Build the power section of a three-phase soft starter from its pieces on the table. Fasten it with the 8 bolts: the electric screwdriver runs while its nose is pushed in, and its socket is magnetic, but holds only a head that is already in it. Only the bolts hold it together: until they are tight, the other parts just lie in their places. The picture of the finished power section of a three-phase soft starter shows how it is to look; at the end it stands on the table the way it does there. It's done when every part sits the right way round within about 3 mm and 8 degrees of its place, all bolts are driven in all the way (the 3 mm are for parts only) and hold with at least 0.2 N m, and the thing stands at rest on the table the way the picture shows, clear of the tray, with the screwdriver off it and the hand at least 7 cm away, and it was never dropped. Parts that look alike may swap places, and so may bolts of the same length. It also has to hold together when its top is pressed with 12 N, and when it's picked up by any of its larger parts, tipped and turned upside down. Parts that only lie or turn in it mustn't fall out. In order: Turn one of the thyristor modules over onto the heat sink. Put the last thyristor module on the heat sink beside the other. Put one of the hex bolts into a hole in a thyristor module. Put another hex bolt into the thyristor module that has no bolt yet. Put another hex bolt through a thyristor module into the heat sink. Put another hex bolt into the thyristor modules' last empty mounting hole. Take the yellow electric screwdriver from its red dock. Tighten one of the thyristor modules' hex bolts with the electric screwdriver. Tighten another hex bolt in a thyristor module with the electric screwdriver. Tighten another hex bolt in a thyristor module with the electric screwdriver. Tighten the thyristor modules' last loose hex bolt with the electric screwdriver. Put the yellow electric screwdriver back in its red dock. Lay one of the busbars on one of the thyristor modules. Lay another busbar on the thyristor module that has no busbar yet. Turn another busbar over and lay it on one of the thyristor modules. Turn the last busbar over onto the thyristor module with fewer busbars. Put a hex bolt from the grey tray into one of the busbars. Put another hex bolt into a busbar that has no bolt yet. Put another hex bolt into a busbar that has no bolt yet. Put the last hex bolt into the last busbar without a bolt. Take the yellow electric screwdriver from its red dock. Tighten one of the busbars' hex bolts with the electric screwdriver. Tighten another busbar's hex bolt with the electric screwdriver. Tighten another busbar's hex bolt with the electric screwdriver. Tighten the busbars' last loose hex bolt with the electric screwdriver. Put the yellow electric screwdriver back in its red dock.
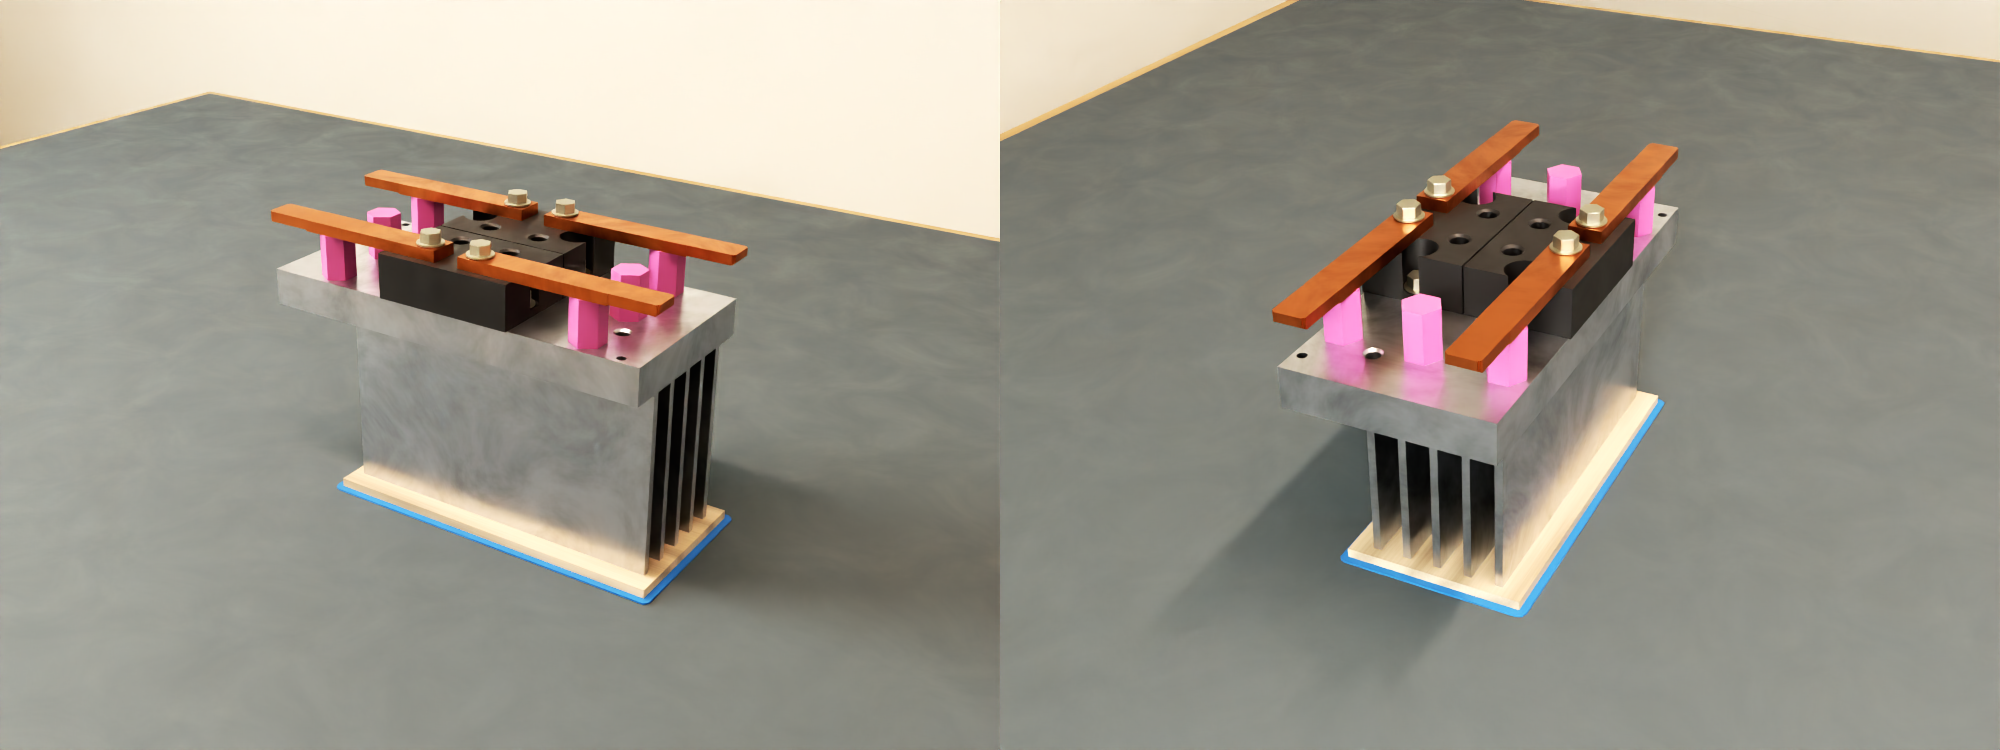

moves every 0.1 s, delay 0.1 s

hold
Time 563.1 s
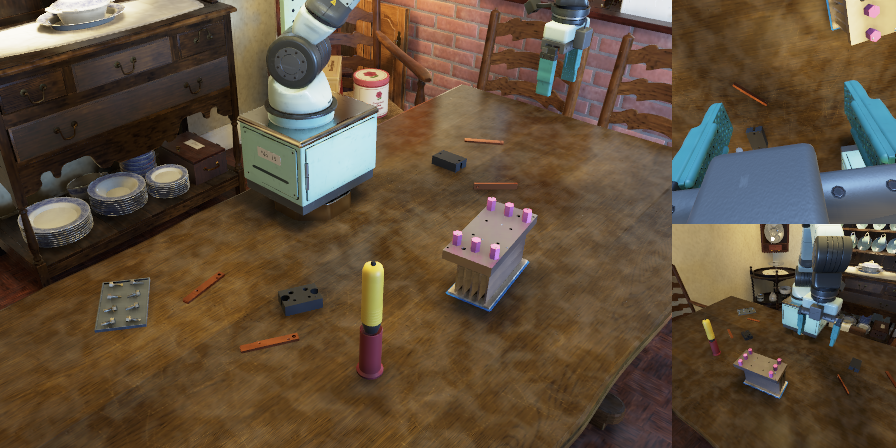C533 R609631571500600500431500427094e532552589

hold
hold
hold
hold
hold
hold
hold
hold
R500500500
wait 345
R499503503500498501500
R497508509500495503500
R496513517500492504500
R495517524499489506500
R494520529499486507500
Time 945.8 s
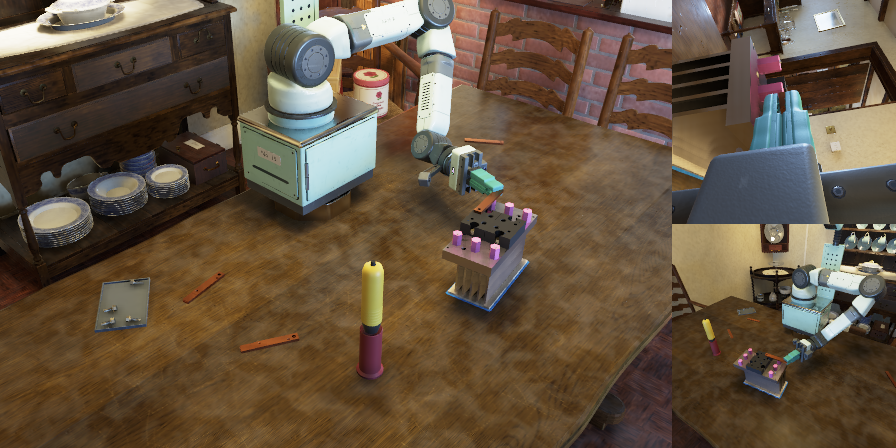C533 R583682554548499413500400500004e553618656

hold
hold
hold
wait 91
R497500504
R493499512
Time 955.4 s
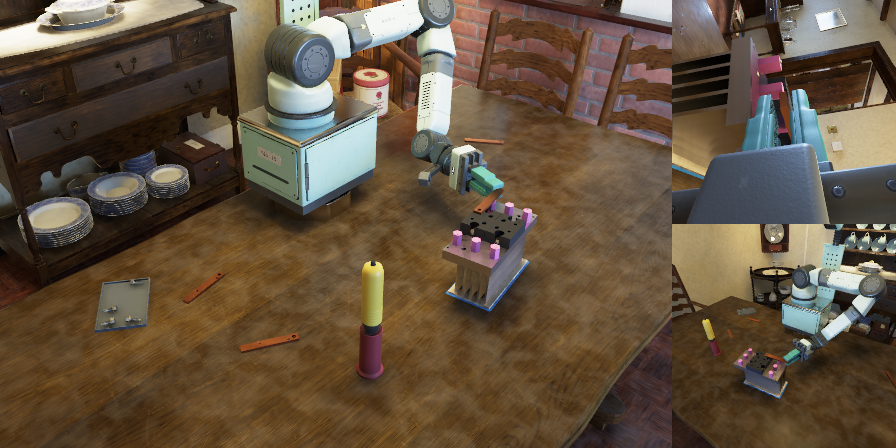C533 R583682554548500413500400500014e553618656

R490492520
R488480526500500501500
R493478530500498505505
R504485534499495510500
R513496535498492514500e480477514
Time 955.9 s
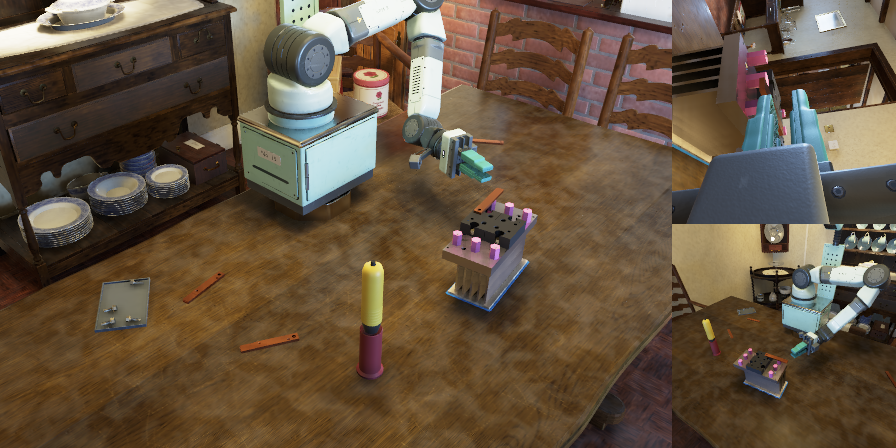C533 R578675565550502413503400499014e546608663

R516504535498490516500
R517508535498490516500
R517509536497490516500e485488509
R517508536496489516505
R516508535497489515500
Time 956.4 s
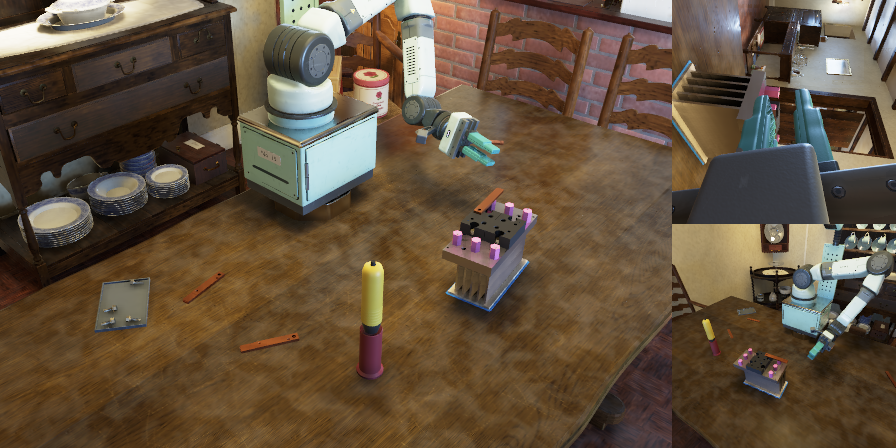C533 R586677583561514422530405506019e538598669

R515508535497489515500
R515509537496488515500e487492507
R514509538495488515500
R513509538495488514500
R513508538495488513504
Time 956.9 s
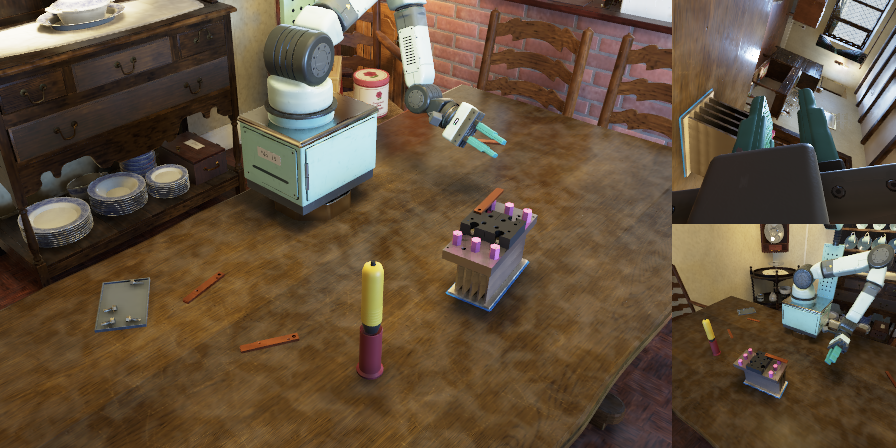C533 R594681602570527434552417522024e531593672

R512508539494487514500e488494505
R510508538494487513500
R510509540494487513500
R510509539494487513500
R510508538494487512500
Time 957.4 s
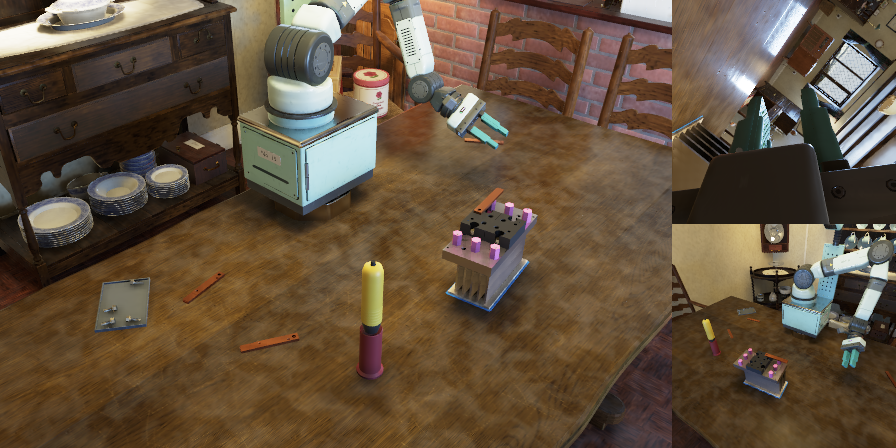C533 R600686623576538447563435543028e526590674

R509507537494487512504e491498504
R508507538493486512500
R507507538493486511500
R505508537493486511500
R505508539493485511500e498497500
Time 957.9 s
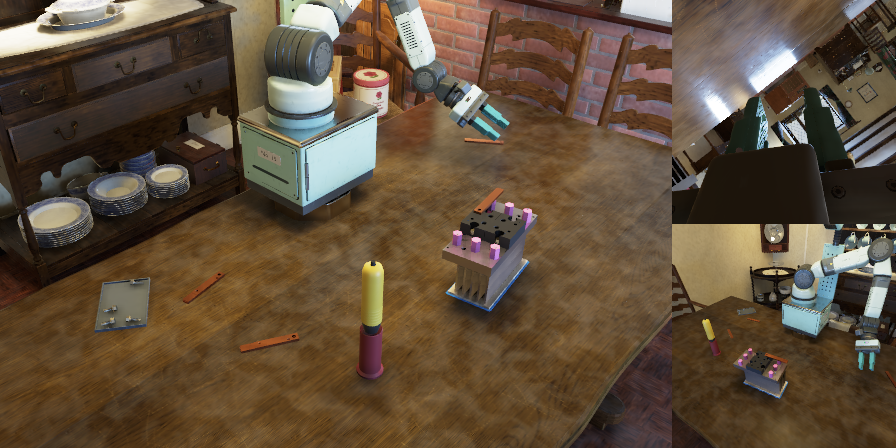C533 R605690642577549460562455565032e522589676

R505508540493485511500
R504508538493486510506
R502508538492485509500e501500500
R502508537492485509500
R502508537492485509500
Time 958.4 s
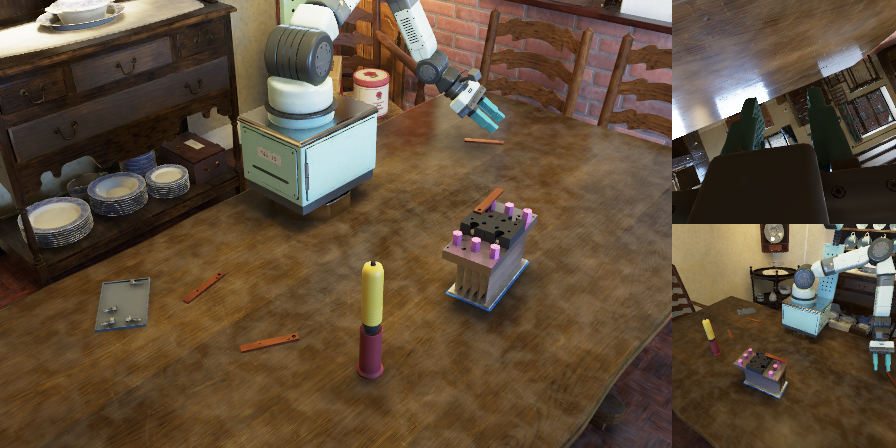C533 R607694663576559473549477584038e521589677

R501508537493485509500
R501509537493484509500
R501515536493485508500
R502524530494487507500
R503528521495491505500
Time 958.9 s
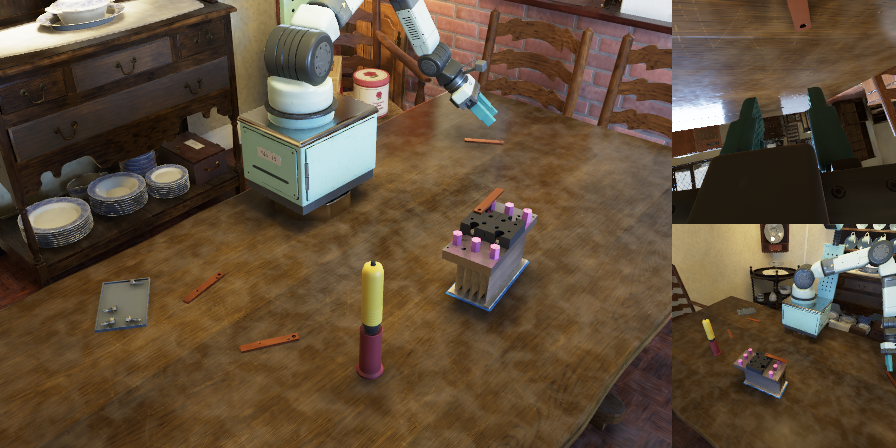C533 R607699682571568484526495596038e523591677

R503527510
R502519503
R501508501
hold
hold
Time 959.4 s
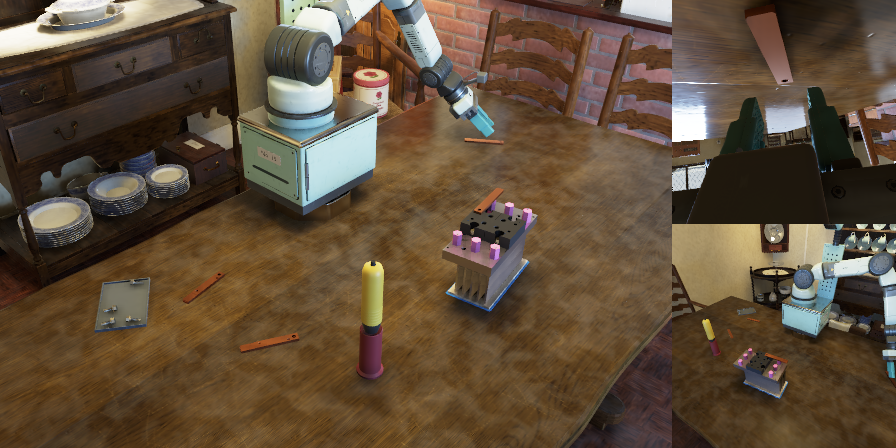C533 R608710687570571486519501598038e527600678

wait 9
R500500500500500500494
R500504499
R501511499500500500489
R502516500
R503517500
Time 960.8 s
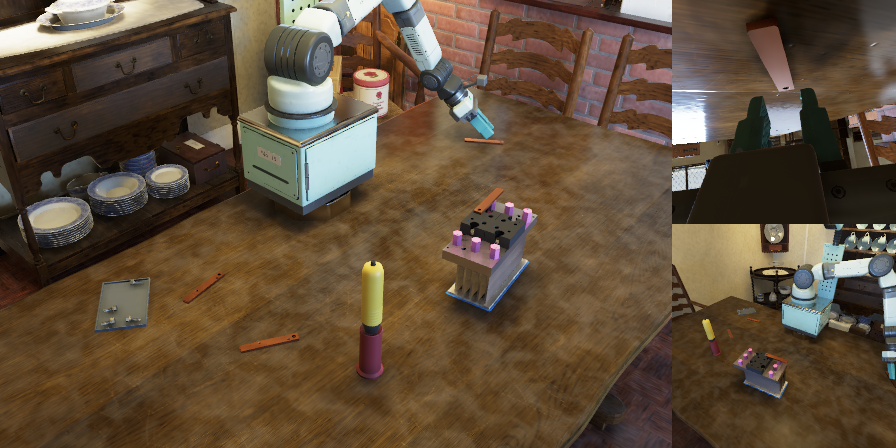C533 R609713687570571486519501598027e527602678

R502514500
hold
hold
R500500500500499500472
R500500500
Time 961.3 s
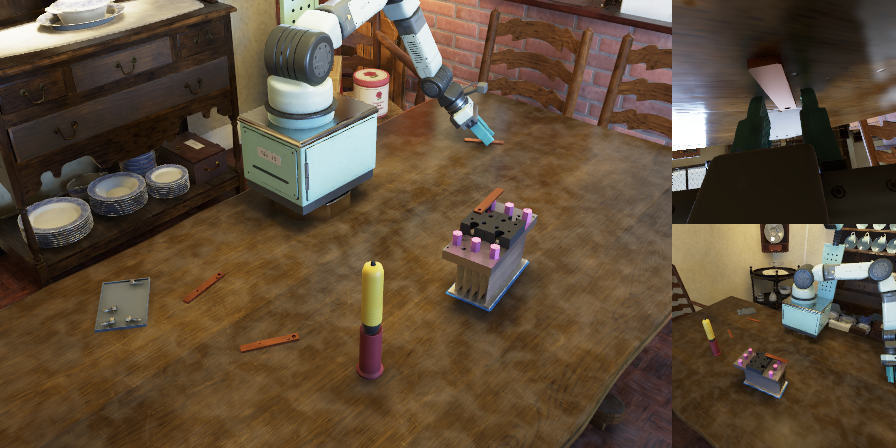C533 R609717687570571486519501598027e528607679

hold
hold
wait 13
R500499500
R499491500
R499480499500501500500
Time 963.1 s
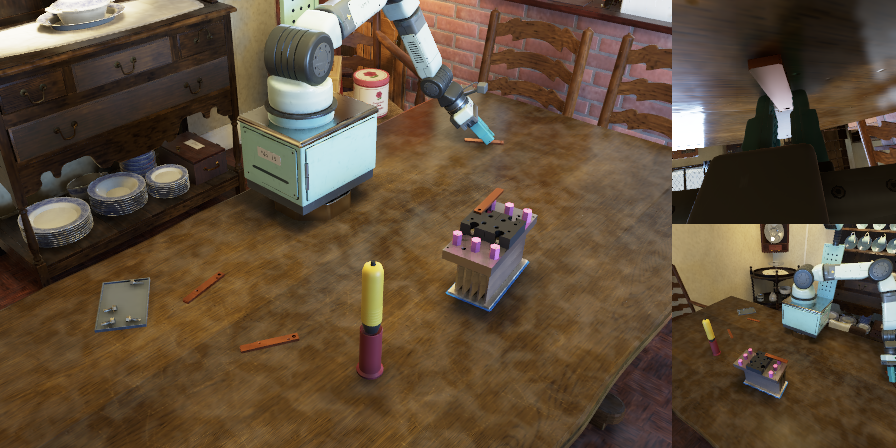C533 R609717687570571487518501598015e528607679

R502469493501503500500
R505463483501506501500
R508466469500510501500
R511473457500515502500
R512482450501517502500
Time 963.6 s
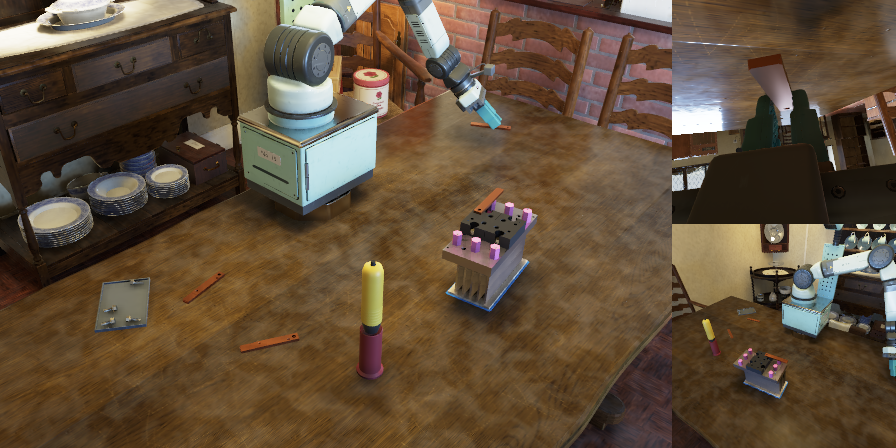C533 R611701678567571480529500596015e529593673

R513486446501518502500
R510489447501518502500
R508490446501519502500
R505490446501519501500
R503490445500519501500
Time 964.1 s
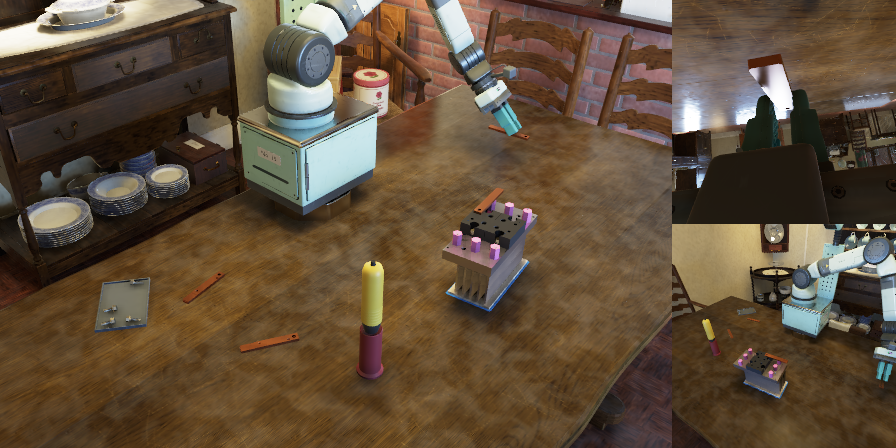C533 R617694650555574461558499581015e539585660

R503489445500519501500
R503488445500519501500
R502487444500519501500
R500486445500519501500
R497486445500519501500
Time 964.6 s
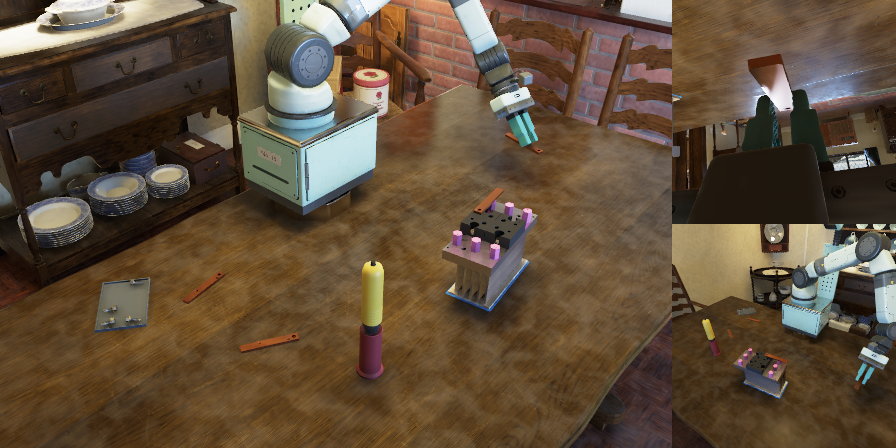C533 R618688621537575446582500557015e547580646

R496486446500519500500
R493488446500519500500
R491489447500519500500e507496477
R489489448499518500500
R489489449499518500500
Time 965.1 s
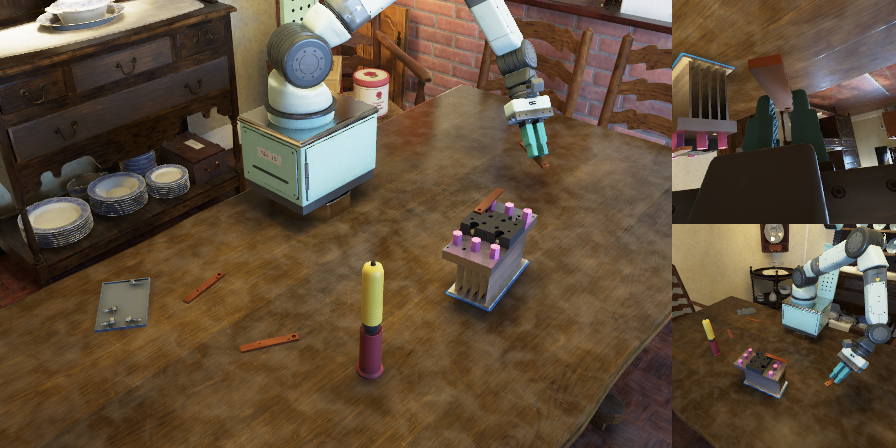C533 R614682593516576437597500525015e551576631

R487488448499520501500
R486488451499519501500
R485487450499519500500
R484488450499520500500
R483488451498520500500
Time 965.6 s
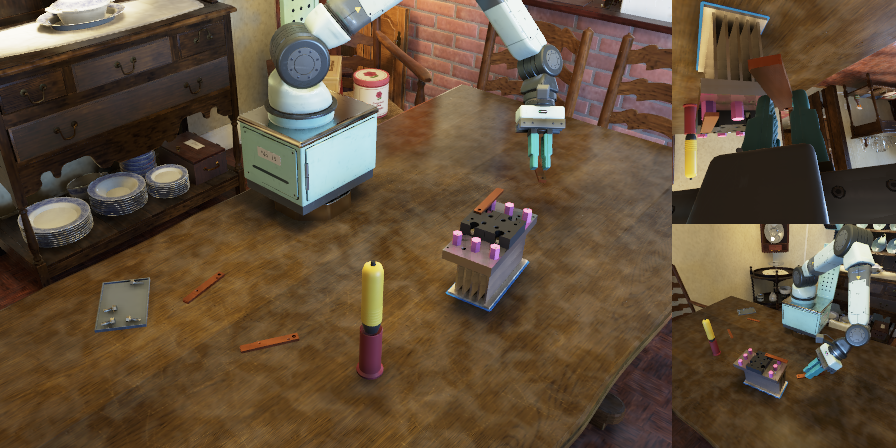C533 R607676566493575434600501491015e554574618

R481488453498519501500
R479487452498519501500
R478488454498519501500
R477488453497519501500
R477491458498518501500
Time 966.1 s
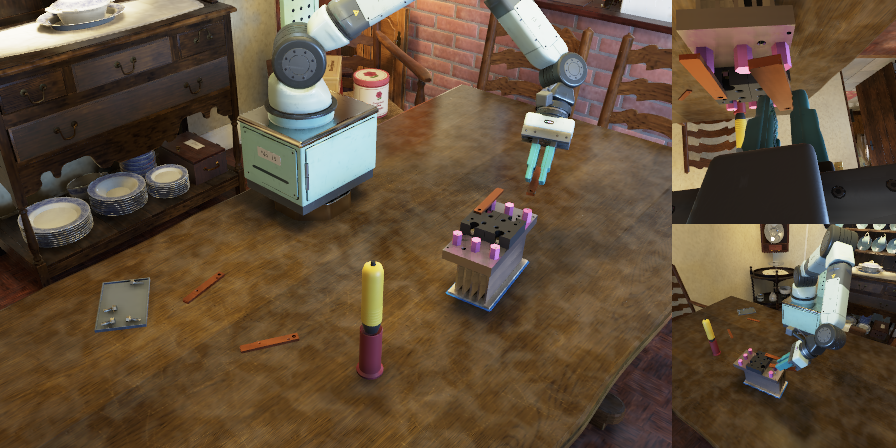C533 R596669541469572438590501457015e556575603

R481504469498514500500
R487519480498509500500
R494527491
R498523496500501500500
R500514499
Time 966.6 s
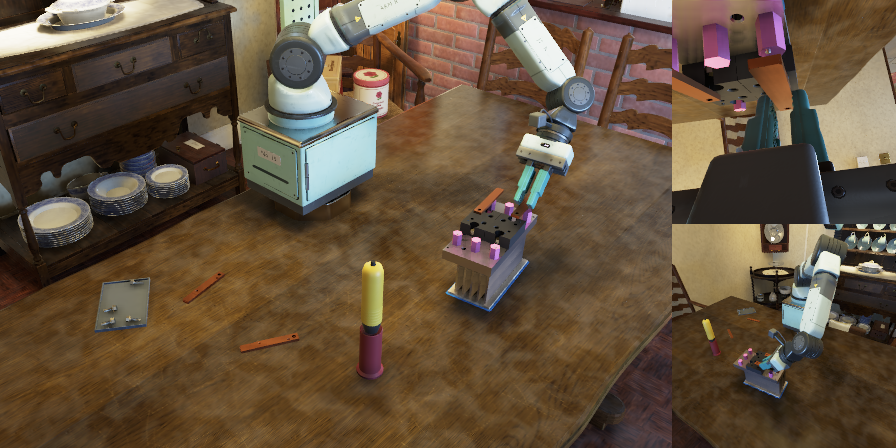C533 R589676529458570443581501441015e559582594

hold
hold
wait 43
R500500501e501501505
R501501502500499500500
hold
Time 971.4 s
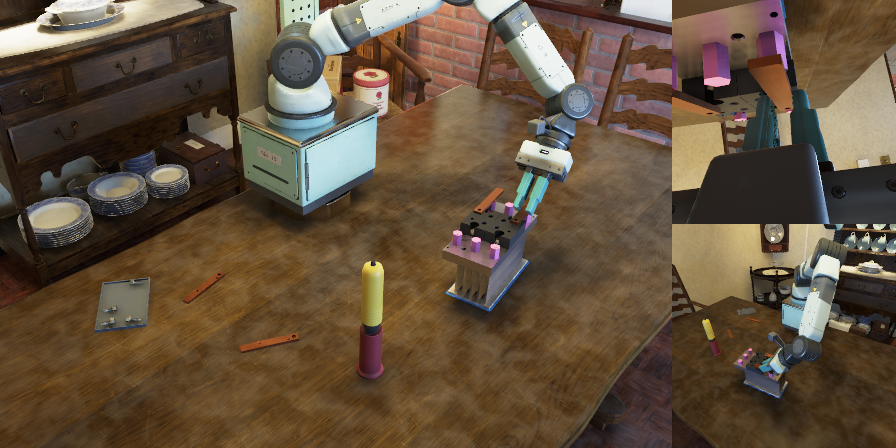C533 R589678529458571443581501441015e560584594

hold
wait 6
R500501500
R500503500
R500504500
R500503500
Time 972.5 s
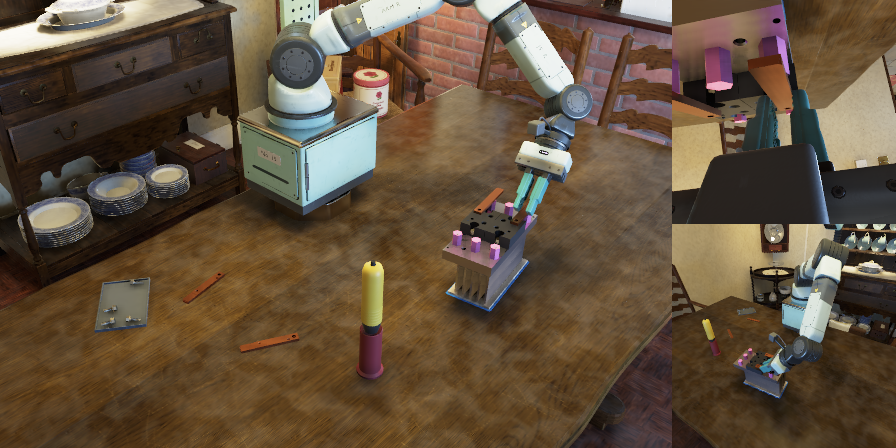C533 R589679530458571443581501442015e561584595

R500503500
R500503500
hold
R500500500
hold
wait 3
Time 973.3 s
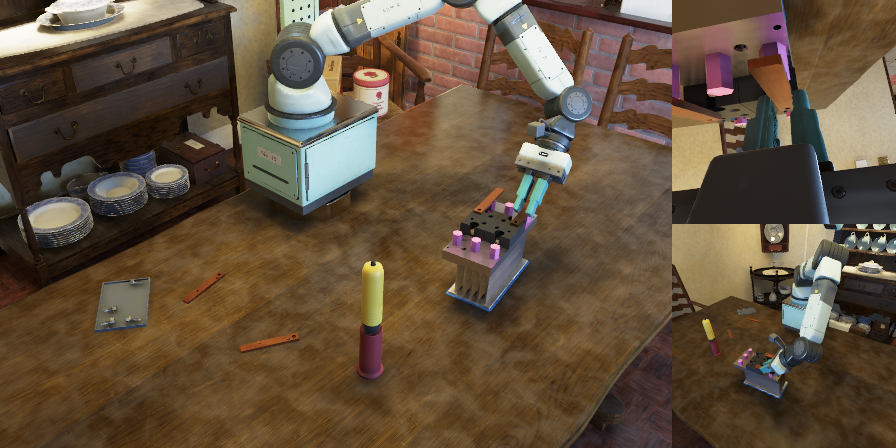C533 R590680530458571443581501442015e561585595

hold
hold
hold
hold
R499500500500500500515
R499500500500500500510
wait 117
R501493501
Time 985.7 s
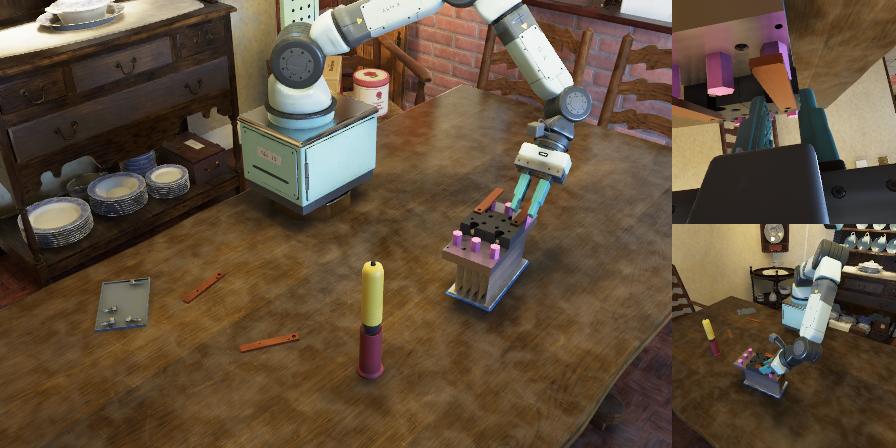C533 R589680530458571443581501442025e561585595

R502484503500500500504
R499473500501501500500
R492466494504503499500
R482466484508505498500
R474470477510506498500
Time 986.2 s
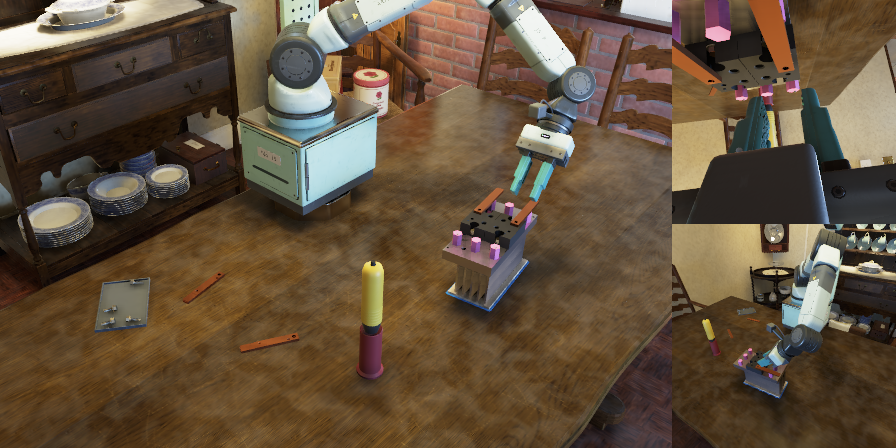C533 R588668529458573447580502440029e557578594

R468477473512507497500
R466481472513508496500
R463486470513509495500
R462491472513508494500
R460495472513508493500
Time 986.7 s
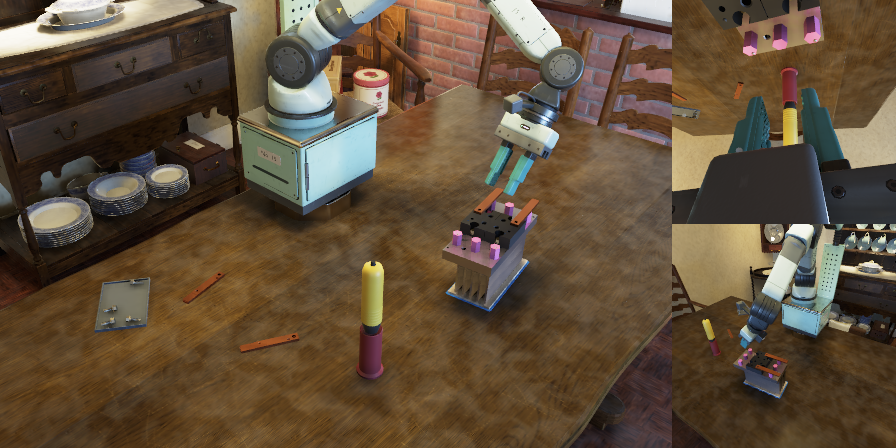C533 R570657514458585470571511431029e543565578

R459498471512508492505
R459501474512508492500
R459503476511508491500
R458505478511508490500
R458507480510508490500e472498475
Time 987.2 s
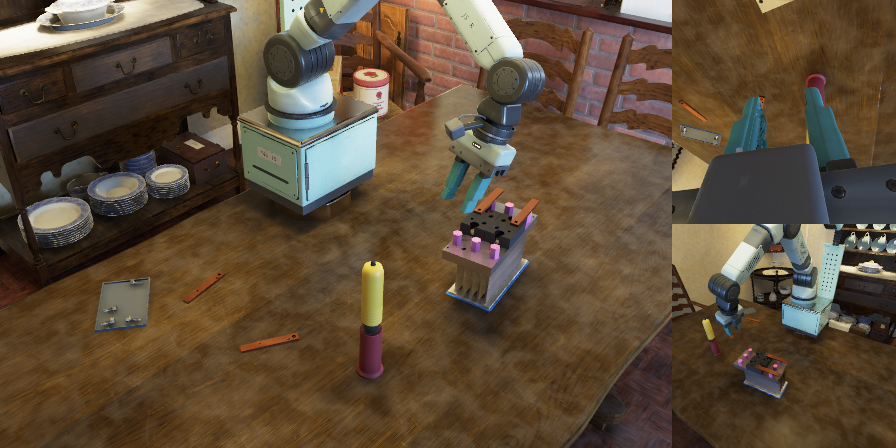C533 R549657500469595495563517424034e528560562

R455509481509508490500
R452509481509508489500
R453510482509508488500
R455510484508508488500
R456512486506507488500
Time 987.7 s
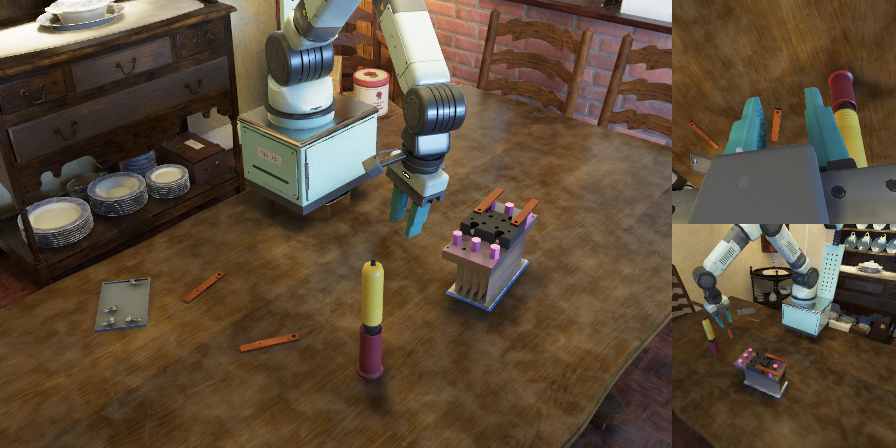C533 R525662491489598515555518419034e511559548

R454514486505507487504
R456515488505507487500
R458515490505508487500
R458518492504508487500
R458521493503507487500
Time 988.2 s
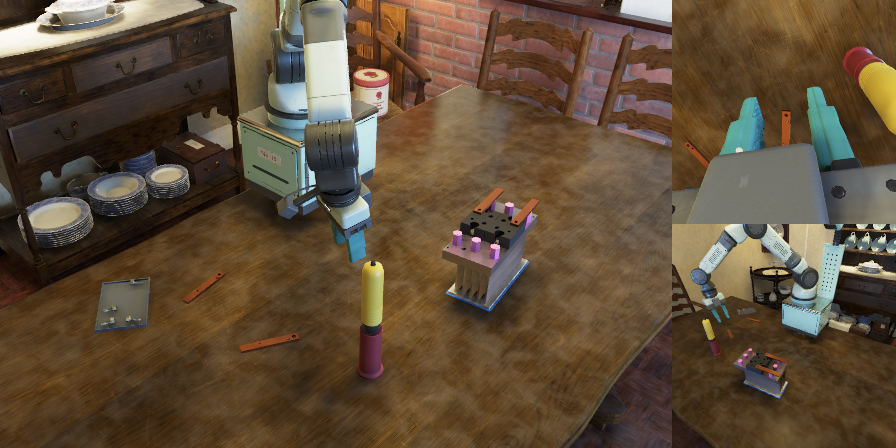C533 R502670484515596524547514413038e491564536

R458525494502507487500e461519483
R459528495501507487500
R462530496500507488500
R462533497500507489500
R466536499500506489500
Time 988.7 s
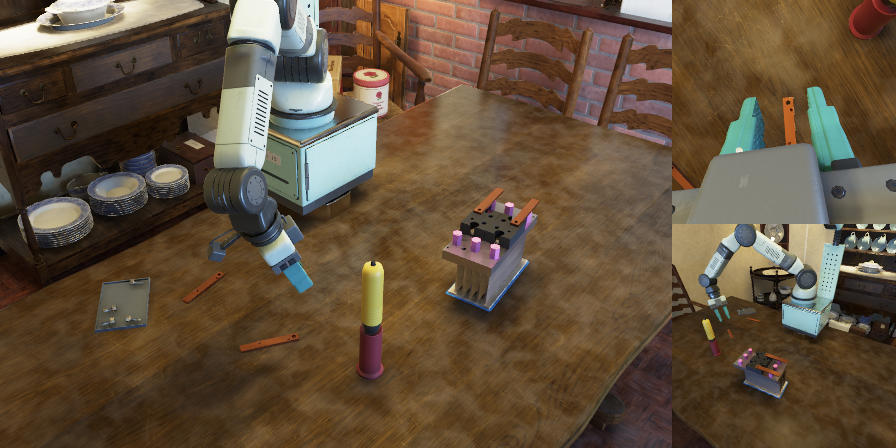C533 R481684482540589523538507408038e469574527

R467538500499506489500
R475539500499505492500
R483540500499504495500
R492537501499502497500
R497530502
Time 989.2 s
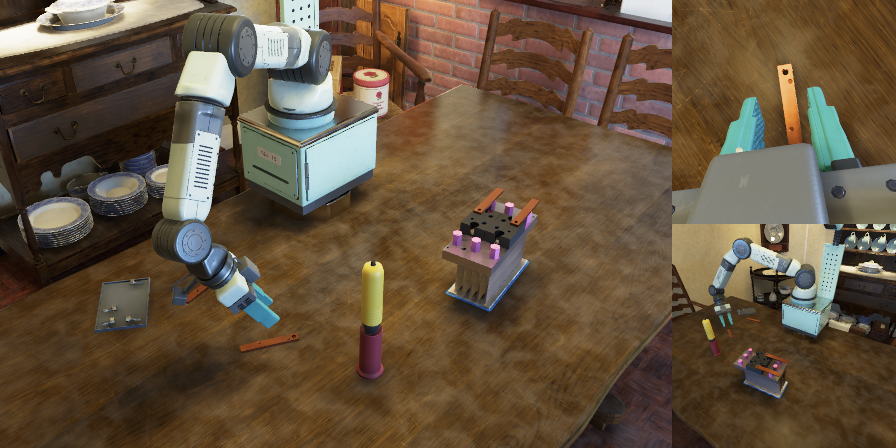C533 R467704482554582518531501405038e451592522

R500518501
hold
R500501500
hold
hold
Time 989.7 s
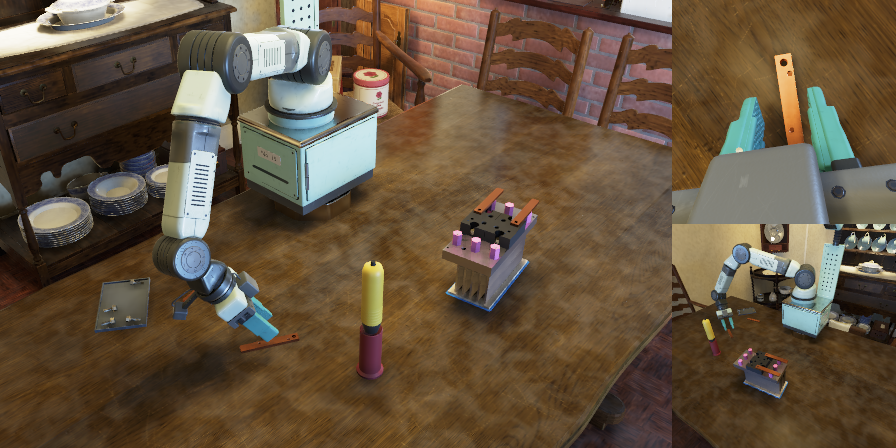C533 R467710482555582518531500405038e448599521

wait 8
R500502500500500500494
R501509500
R503515499500501500489
R504518499e503514495
R503516500500500500500
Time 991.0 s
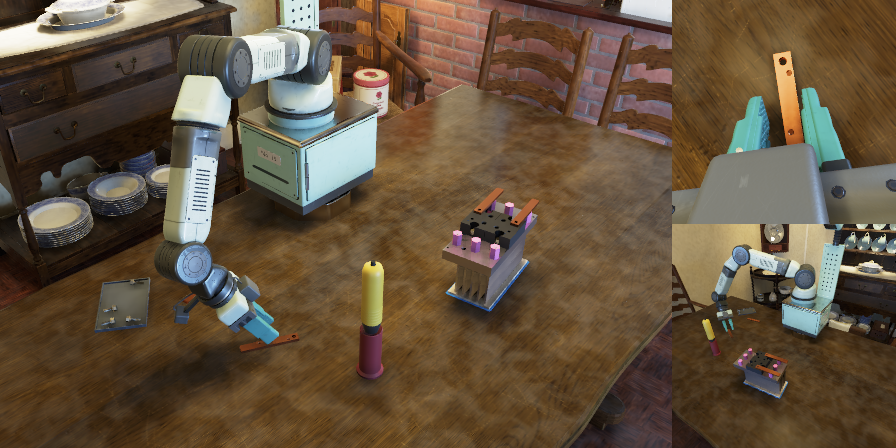C533 R468714482555582517530500405027e448601520

R502509501
R500503500
hold
R500500500500500500473
R500500500
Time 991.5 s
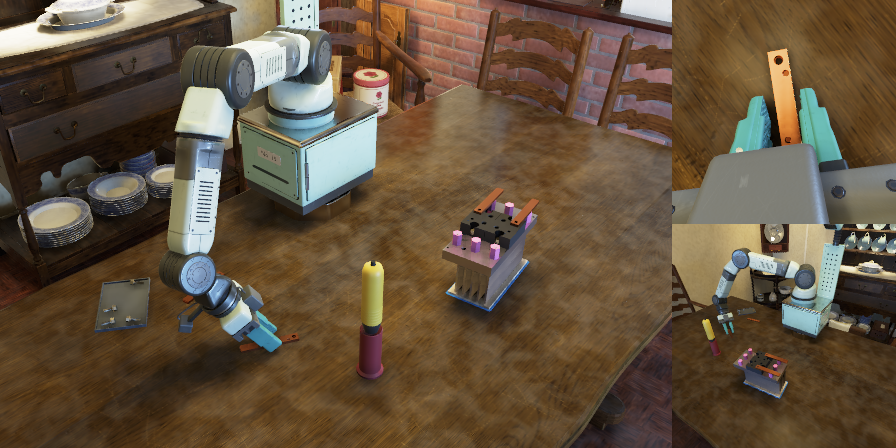C533 R469718482555582518530500405027e449605519

hold
hold
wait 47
R500498500
R500490500
R501481501500500502500
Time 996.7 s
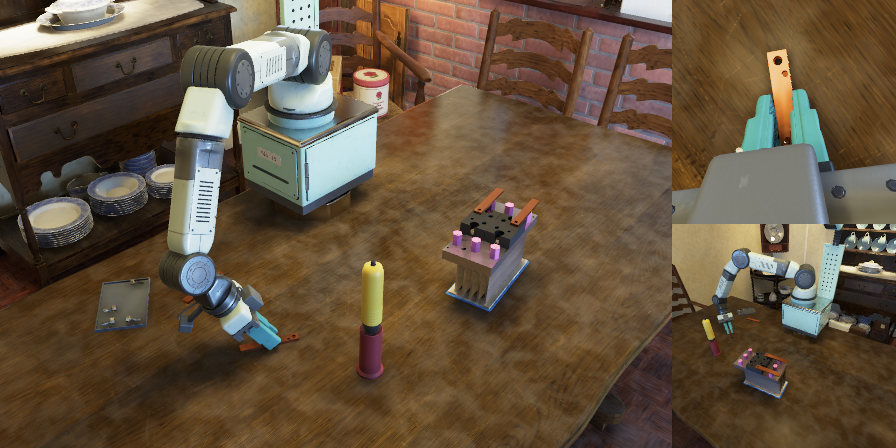C533 R469718482555582518530500405015e449604519

R504472503499500507500
R506468506499499513500
R507470507499498517500
R507476508498498518500
R508483508498499518500
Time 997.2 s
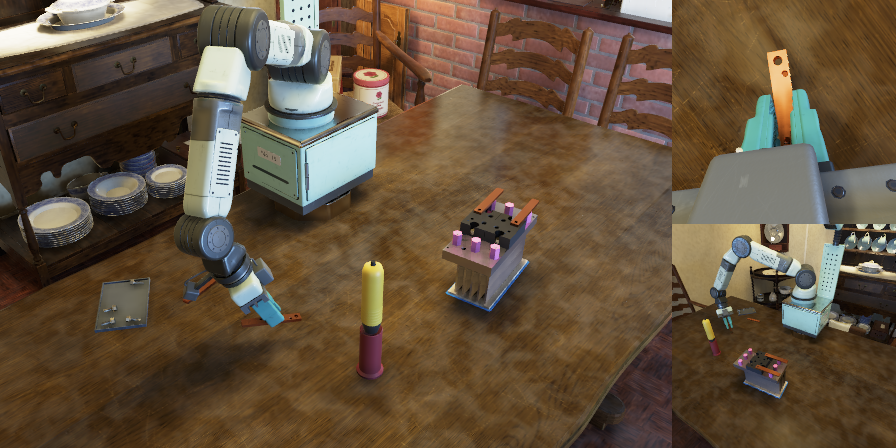C533 R471705484540590516531504405015e459587522

R509487508498499519500
R509490508497499519500
R508492508497499519500
R508494508496499518500
R508496507496499518500
